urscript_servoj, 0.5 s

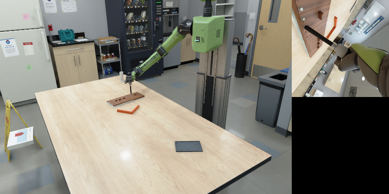R joints -16 50 49 60 -41, 406 -568 156, 92 -38 -6, 38 92 -3, 0, tips 35 64 102, 20 38 68, 5 37 67, -9 33 62. Torso joints 802. Base. Camera 1539 874 778, -64 -66 -40, -70 71 -4
servoj([-0.2810, 0.8747, 0.8532, 1.0477, -0.7239])
rq_move(255)
set_thumb([0.035, 0.064, 0.102])
set_index([0.020, 0.038, 0.068])
set_middle([0.005, 0.037, 0.067])
set_ring([-0.009, 0.033, 0.062])
set_torso([0.802])
set_base([0.000, 0.000, 0.0000])

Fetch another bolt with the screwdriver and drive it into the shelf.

servoj([-0.2699, 0.8625, 0.8342, 1.0578, -0.7416])
set_thumb([0.034, 0.065, 0.102])
set_index([0.020, 0.045, 0.058])
set_middle([0.005, 0.046, 0.057])
set_ring([-0.010, 0.043, 0.054])
set_base([0.000, 0.000, -0.0002])
